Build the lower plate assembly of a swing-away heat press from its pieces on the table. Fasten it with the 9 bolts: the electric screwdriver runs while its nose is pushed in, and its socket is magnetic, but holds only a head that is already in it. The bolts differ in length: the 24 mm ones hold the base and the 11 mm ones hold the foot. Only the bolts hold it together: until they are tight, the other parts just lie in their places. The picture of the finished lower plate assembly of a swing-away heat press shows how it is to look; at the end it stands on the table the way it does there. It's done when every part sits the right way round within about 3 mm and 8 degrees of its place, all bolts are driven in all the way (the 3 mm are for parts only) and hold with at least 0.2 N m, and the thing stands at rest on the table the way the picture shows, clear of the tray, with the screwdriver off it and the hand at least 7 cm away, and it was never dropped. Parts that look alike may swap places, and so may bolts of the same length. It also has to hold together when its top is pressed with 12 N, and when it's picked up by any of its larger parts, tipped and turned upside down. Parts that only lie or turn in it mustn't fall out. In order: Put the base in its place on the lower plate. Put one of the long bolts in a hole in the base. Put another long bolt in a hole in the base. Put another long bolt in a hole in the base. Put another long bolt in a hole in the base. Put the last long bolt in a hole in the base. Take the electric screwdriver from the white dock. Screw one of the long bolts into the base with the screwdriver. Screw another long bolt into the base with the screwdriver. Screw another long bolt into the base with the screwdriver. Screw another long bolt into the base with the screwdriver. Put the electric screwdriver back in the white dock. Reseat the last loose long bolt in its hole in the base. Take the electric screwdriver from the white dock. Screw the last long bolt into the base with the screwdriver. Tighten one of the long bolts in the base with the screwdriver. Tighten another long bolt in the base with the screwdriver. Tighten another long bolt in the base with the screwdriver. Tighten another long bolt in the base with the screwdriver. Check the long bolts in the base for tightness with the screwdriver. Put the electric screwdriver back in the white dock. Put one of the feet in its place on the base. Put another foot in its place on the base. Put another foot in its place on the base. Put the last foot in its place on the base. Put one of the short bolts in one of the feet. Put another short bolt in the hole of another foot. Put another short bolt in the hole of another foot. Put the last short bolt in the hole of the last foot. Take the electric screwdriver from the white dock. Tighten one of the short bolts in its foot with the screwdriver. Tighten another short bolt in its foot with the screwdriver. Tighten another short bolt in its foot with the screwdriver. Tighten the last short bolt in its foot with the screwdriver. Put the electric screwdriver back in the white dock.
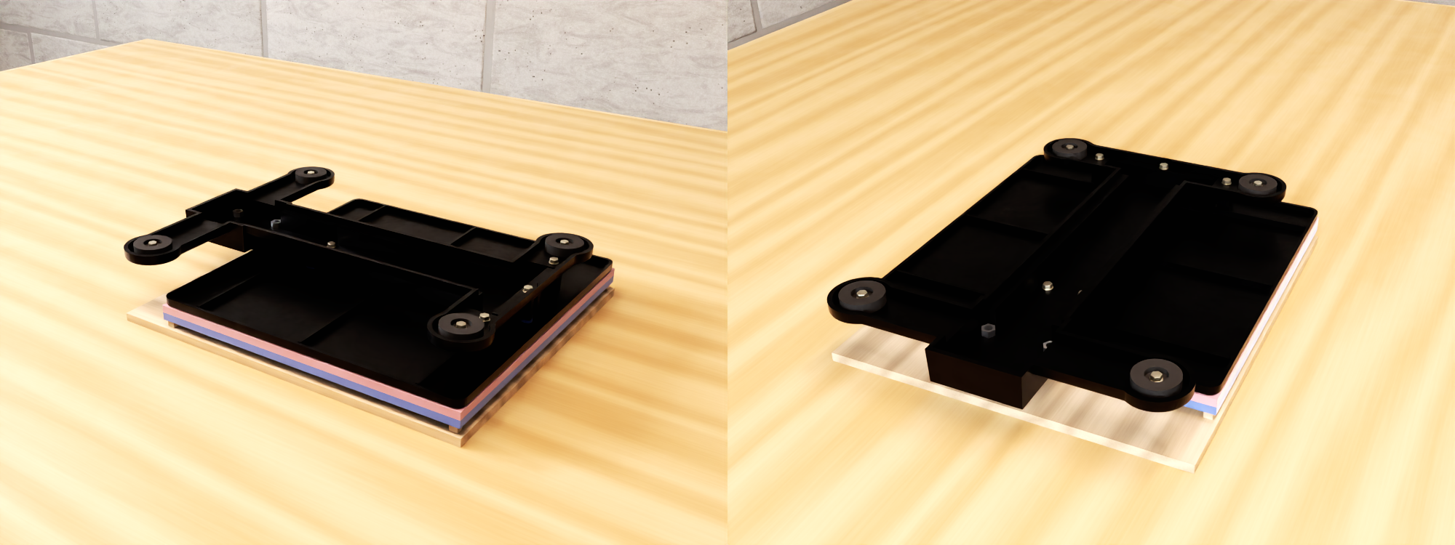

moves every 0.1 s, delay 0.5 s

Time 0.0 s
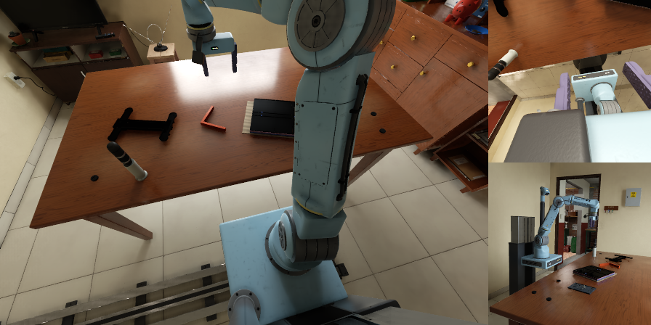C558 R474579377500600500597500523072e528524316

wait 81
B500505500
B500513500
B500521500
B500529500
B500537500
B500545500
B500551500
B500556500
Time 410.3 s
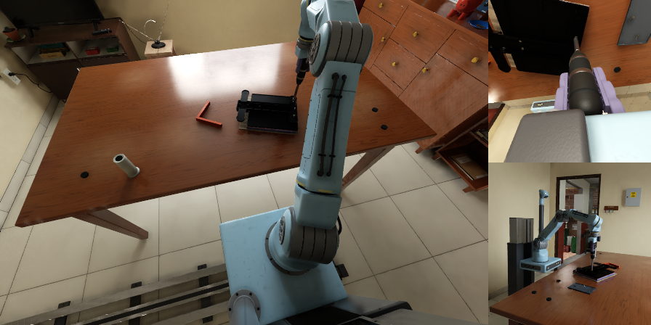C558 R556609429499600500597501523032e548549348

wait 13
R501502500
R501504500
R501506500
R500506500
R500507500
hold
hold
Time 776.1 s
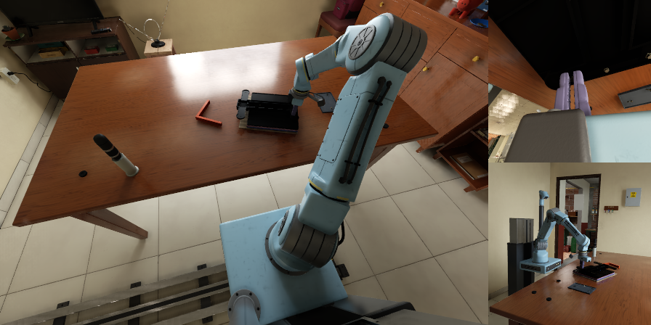C558 R555643405499600497534503594006e564544340

R501498499500483500500
R501498499500482499500
R501498499500482500500
R501498499500482500500
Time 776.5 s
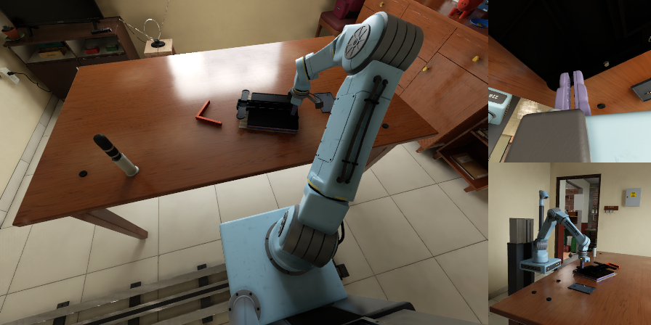C558 R555643405498600497545503589006e563544340

R501498499500482500500
R501498499500482500500
R501498500500482500500
R501498500501483500500
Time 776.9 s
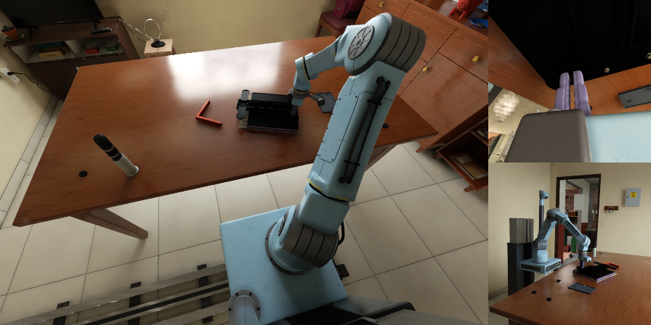C558 R555643405499600497518504598006e565545340

R501498500501486500500
R500498500500496500500
R499498500500508499500
R499498500500515499500
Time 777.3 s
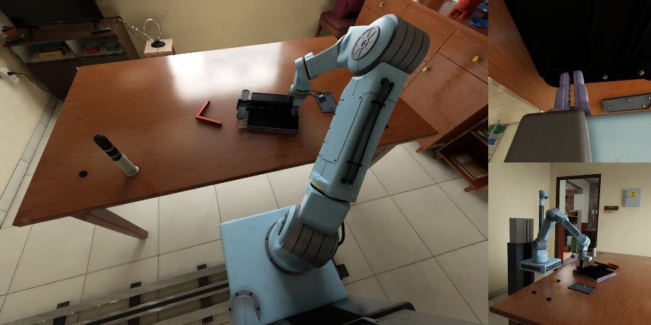C558 R555643404500600496494504600006e567545340

R499497500500518500500
R499497500500518500500
R500497500500517500500
R500498500500518500500e498499499
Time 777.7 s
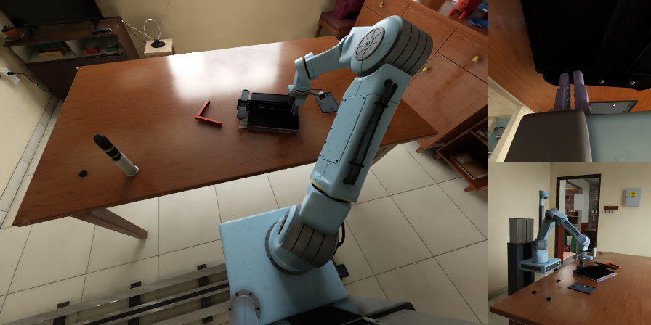C558 R555643404500600497481503598006e567545340

R500498500500518499500
R500497500500518499500
R500497500500519500500
R500498500500517500500
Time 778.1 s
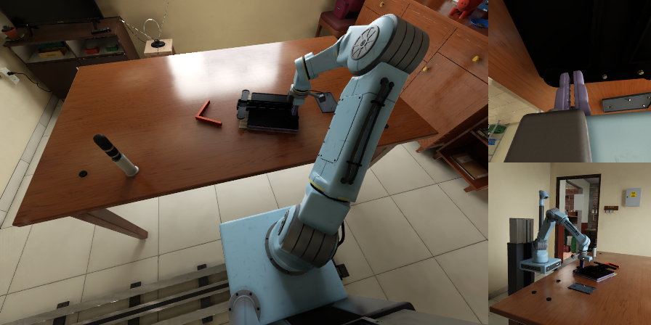C558 R555642405499600497510503599006e566545340

R500498500500514499500
R500498500500504499500
R501498499499491500500
R501498499499484500500
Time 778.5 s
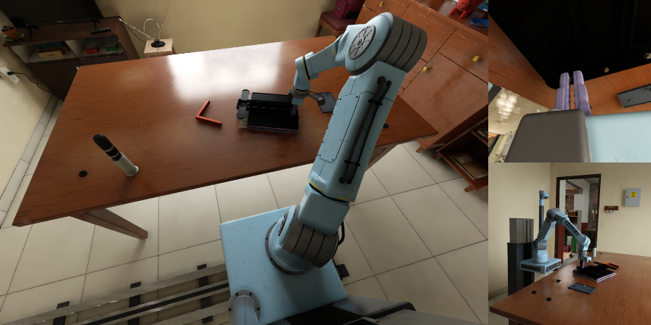C558 R555642405499600497534503594006e564544340

R501498499500483500500
R501498499501483500500
R501497499500483500500
R501498500500488499500
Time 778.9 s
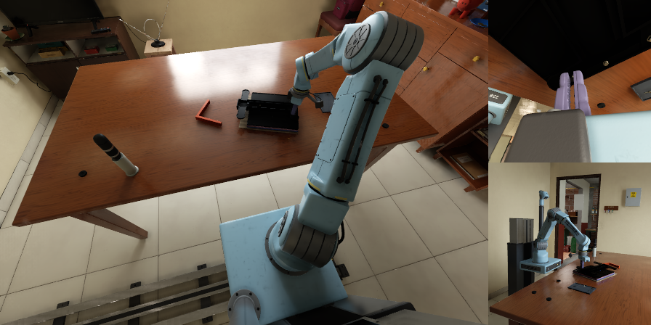C558 R555642405499600497542503591006e563544340

hold
hold
hold
hold
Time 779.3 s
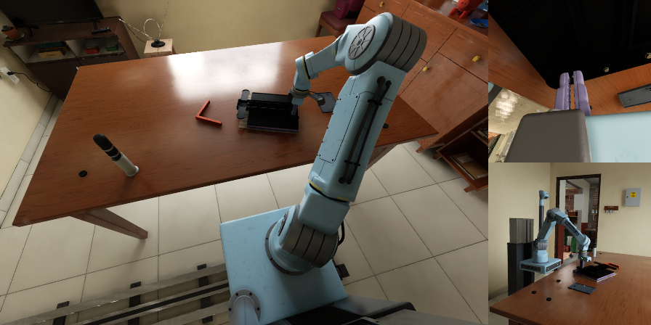C558 R555642405499600497521503598006e565544340

hold
hold
hold
hold
